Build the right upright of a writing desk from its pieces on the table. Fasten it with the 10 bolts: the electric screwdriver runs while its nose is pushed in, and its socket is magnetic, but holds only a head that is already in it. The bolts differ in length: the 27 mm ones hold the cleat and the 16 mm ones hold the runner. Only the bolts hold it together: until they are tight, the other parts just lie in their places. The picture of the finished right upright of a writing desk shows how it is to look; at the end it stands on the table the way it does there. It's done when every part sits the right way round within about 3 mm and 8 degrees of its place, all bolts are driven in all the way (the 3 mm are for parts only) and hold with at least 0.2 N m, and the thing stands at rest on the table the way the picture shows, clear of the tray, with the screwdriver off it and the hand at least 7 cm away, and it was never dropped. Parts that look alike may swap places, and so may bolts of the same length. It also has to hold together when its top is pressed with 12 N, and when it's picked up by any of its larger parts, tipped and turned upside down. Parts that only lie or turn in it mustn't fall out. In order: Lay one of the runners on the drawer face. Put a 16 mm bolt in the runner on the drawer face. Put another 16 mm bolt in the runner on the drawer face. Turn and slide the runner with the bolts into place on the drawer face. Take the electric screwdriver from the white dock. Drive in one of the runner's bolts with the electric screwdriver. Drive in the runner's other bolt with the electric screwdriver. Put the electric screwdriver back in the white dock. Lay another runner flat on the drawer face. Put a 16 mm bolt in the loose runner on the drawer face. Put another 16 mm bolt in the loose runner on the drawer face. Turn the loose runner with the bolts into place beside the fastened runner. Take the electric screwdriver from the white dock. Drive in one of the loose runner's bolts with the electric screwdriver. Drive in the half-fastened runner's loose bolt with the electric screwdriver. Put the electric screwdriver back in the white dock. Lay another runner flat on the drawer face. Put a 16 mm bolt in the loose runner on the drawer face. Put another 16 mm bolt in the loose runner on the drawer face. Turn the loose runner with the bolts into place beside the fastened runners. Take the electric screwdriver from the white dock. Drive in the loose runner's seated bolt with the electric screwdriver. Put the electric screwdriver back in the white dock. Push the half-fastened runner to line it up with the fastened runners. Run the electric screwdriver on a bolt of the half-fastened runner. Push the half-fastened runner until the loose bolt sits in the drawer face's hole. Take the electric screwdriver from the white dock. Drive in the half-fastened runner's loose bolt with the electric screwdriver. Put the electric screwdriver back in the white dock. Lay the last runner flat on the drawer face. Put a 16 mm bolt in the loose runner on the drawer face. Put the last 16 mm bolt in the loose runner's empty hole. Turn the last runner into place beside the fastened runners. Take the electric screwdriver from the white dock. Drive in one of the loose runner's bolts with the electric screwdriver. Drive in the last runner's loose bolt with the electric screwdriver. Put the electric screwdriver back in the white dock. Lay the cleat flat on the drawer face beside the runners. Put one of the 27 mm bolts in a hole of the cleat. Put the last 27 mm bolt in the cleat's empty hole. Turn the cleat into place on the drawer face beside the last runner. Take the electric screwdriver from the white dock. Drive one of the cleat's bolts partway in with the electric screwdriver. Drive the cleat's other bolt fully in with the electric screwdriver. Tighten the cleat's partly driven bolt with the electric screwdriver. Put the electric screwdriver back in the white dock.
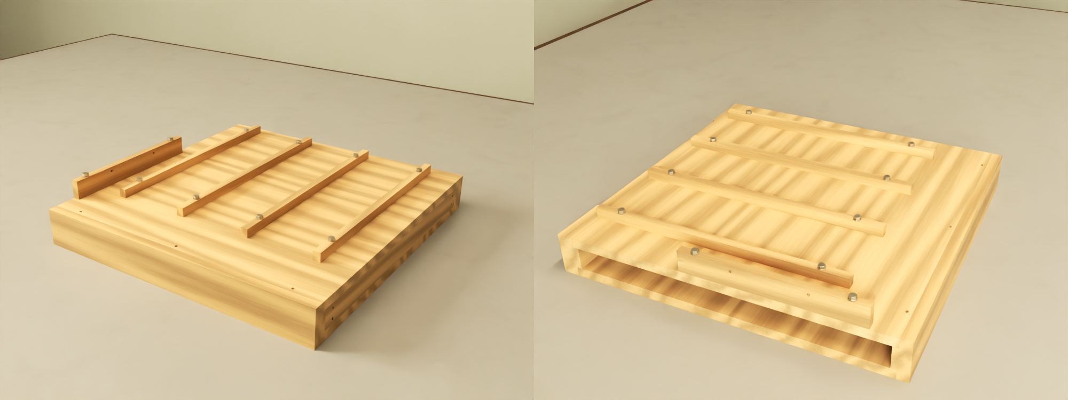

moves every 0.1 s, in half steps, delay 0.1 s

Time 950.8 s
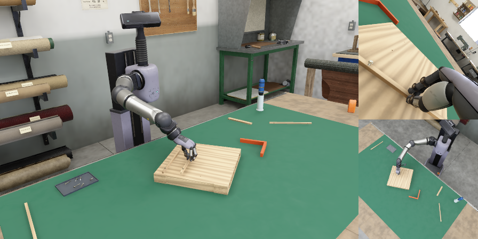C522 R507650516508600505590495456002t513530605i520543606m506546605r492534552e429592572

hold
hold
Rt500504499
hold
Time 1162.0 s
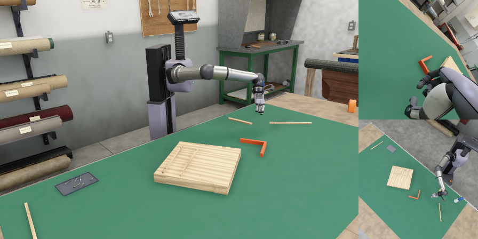C522 R609642617500600500486500401010t514523590i515555592m505536562r491534555e537583636

B519517500
R506500506 B530527500
B537534500
B542538500
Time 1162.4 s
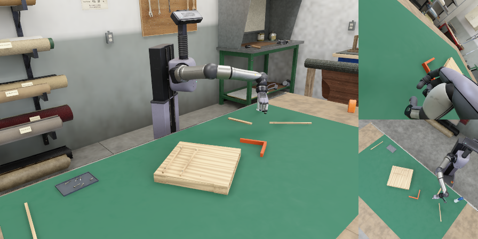C522 R618642620500600500486500401010t514523590i515555592m505536562r491534555e546583639

B542538500
B539535500
B532530500
B523521500
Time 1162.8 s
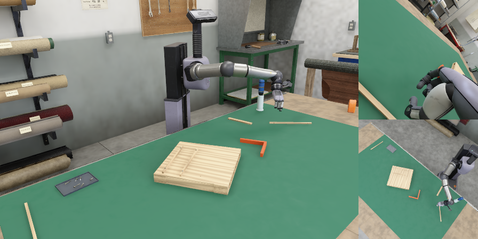C522 R641642629500600500486500401010t514523590i515555592m505536562r491534555e569583648

B511510500
hold
hold
hold
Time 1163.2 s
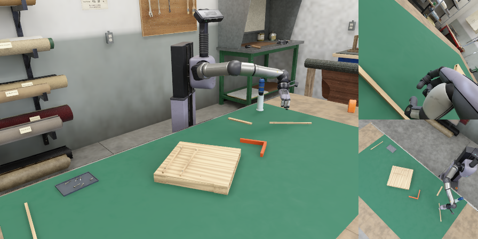C522 R649642632500600500486500401010t514523590i515555592m505536562r491534555e576583651

hold
hold
hold
hold
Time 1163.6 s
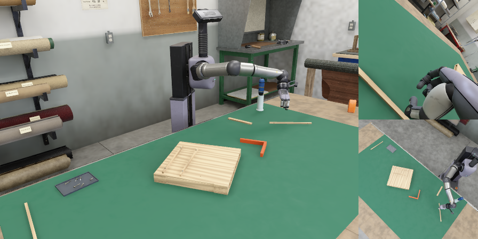C522 R648642632500600500486500401010t514523590i515555592m505536562r491534555e576583651

hold
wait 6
R500502503
R500522503
R499548504
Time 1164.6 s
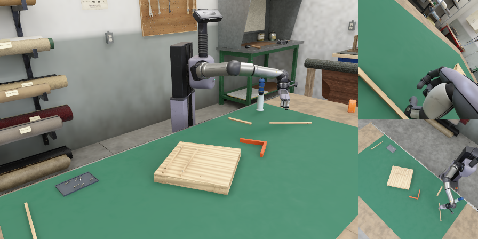C522 R648642632500600500486500401010t514523590i515555592m505536562r491534555e576583651

R499572504
R500586506
R500578506
R499562504
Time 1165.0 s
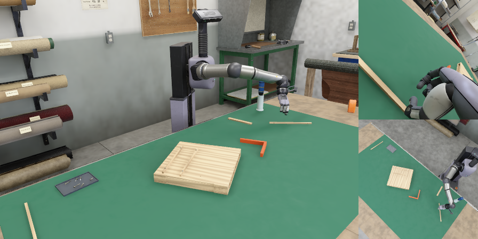C522 R648652632500600500486500401010t514523590i515555592m505536562r491534555e578587652

R499538504
hold
hold
hold
